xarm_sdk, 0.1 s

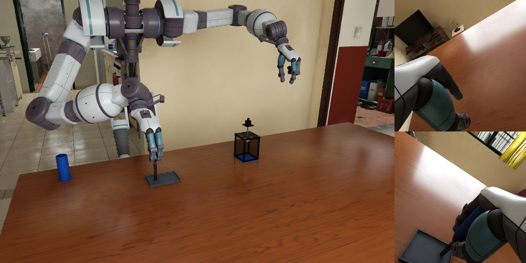R 687 -76 104, 16 1 -99, 99 -3 16, 17, tips 21 37 153, 33 75 154, 9 74 155. L 477 648 294, 0 0 -100, -98 -18 0, 19, tips 21 -31 153, 23 -85 155, 8 -54 93. Base. Camera 1620 -302 522, -87 36 -33, 39 92 0
right.set_servo_cartesian([687.4, -76.3, 104.2, 170.9, -1.0, 88.6])
right.set_gripper_position(120)
right.move_thumb(21.0, 37.2, 152.7)
right.move_index(33.3, 75.3, 154.0)
right.move_middle(9.2, 73.6, 154.8)
left.set_servo_cartesian([476.5, 647.7, 294.5, -179.8, 0.1, -79.4])
left.set_gripper_position(133)
left.move_thumb(21.4, -30.7, 153.1)
left.move_index(22.7, -85.0, 155.1)
left.move_middle(8.3, -54.4, 92.8)
base.move(0.0, 0.0, 0.0)

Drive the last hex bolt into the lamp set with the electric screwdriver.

right.set_servo_cartesian([687.0, -77.2, 103.2, 170.9, -1.0, 88.6])
right.set_gripper_position(13)
right.move_thumb(25.0, 58.3, 145.8)
right.move_index(31.0, 60.3, 148.1)
right.move_middle(8.9, 67.5, 152.4)
left.set_servo_cartesian([476.1, 647.9, 294.3, -179.8, 0.1, -79.4])
left.set_gripper_position(130)
left.move_thumb(21.5, -30.4, 153.2)
left.move_index(22.7, -84.8, 155.0)
left.move_middle(8.0, -54.5, 92.2)
base.move(0.0, 0.1, 0.0)
